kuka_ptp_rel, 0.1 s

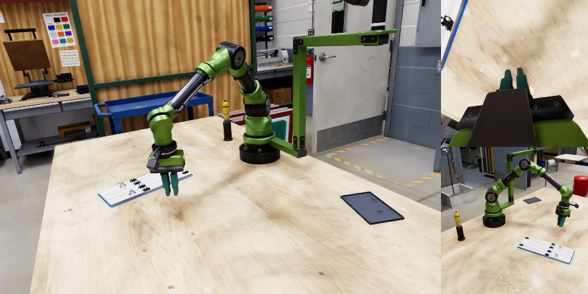R joints -41 43 -23 83 -5 71 113, 437 205 62, -4 -7 -100, -89 45 0, 13. Camera 621 1013 473, -38 -86 -33, -90 43 -8

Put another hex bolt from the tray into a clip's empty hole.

PTP_REL {A1 -1.83, A2 -0.32, A3 1.62, A4 0.29, A5 -1.46, A6 -0.24, A7 -3.01}
